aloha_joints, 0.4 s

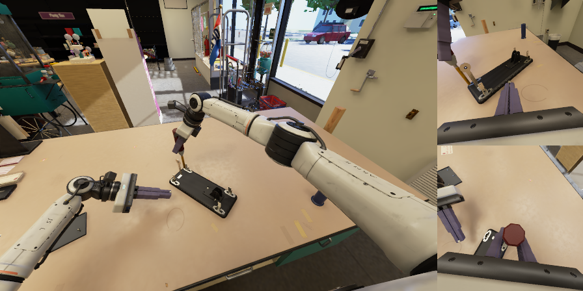R joints 80 2 -73 39 85 -66 -29, 676 33 151, 24 43 -87, 87 -49 0, 30. L joints 33 31 -32 73 -80 75 -80, 510 95 61, 2 -87 -50, -100 -3 0, 2. Torso joints 354. Base. Head -14 40. Camera 152 -21 573, 75 -19 -64, -25 -97 0
[0.581, 0.542, -0.565, 1.275, -1.402, 1.305, -1.398, 0.01, 1.396, 0.041, -1.275, 0.681, 1.482, -1.151, -0.501, 0.24, 0.354, 0.000, 0.000, 0.000, -0.250, 0.692]

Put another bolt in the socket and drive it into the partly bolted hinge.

[0.581, 0.542, -0.565, 1.275, -1.402, 1.305, -1.398, 0.00, 1.394, 0.051, -1.273, 0.700, 1.479, -1.147, -0.492, 0.00, 0.353, 0.000, 0.000, 0.000, -0.250, 0.692]
